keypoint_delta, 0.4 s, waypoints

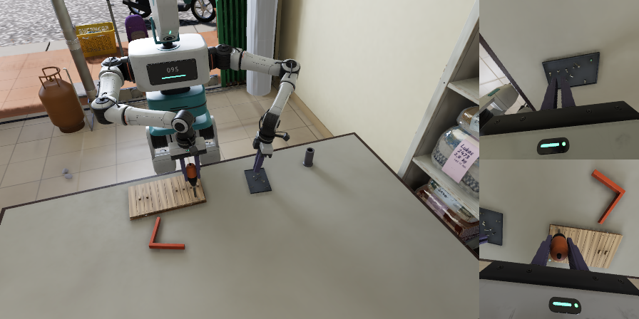R -200 843 859, 0 100 0, -96 0 -29, 38. L 62 958 1021, -21 98 -3, 15 0 -99, 9. Base. Camera 1761, -1 66 75, 100 2 0

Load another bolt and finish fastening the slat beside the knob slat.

R500501499491500497510500503 L507506503488496492486496501
